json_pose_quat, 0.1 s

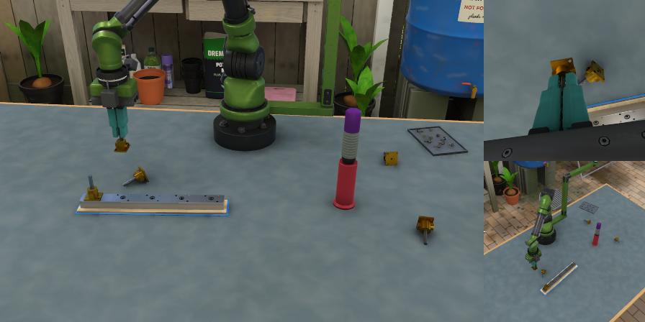R 217 -268 113, 0 0 -100, -1 100 0, 6. Camera 1293 145 668, -86 -10 -50, -11 99 -1
{"arm": {"position": [0.217, -0.268, 0.113], "rotation": [0.001, 0.004, -1.000, -0.002], "gripper": 0.006}}

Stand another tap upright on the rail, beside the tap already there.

{"arm": {"position": [0.242, -0.261, 0.116], "rotation": [0.002, 0.154, -0.988, -0.002], "gripper": 0.000}}
